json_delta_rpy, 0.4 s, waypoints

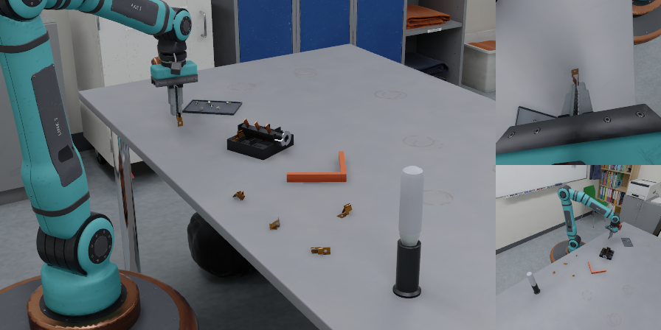R 482 -3 58, -3 0 -100, -79 61 2, 4. Base. Camera -1161 -1178 764, 79 47 -40, 49 -87 -3

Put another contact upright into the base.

{"arm": {"position": {"x": 45.9, "y": -19.9, "z": 10.0}, "rotation": {"roll": 27.4, "pitch": -20.2, "yaw": -6.6}, "grip": 0.05}, "base": {"forward": 0.1, "left": 0.3, "turn_left": 0.0}}
